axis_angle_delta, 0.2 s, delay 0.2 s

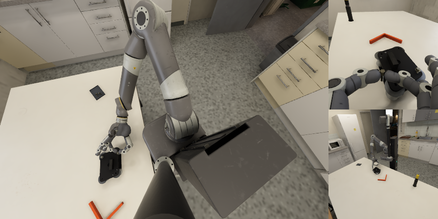R 125 353 94, -72 57 -40, 62 78 0, 7, tips 0 -17 158, 30 95 176, 0 12 160, -30 94 176. Base. Head -30 68. Camera -11 128 757, 32 -19 -93, -50 -87 0

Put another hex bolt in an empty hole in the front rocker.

position: 0.9 1.1 -0.4; rotation: 0.49 0.87 0.00 0.5; gripper: 0.0; thumb: 0.0 0.5 -0.2; index: 0.0 0.0 0.0; middle: 0.0 -0.8 -0.4; ring: 0.0 0.1 0.0
base: 0.0 0.0 0.0
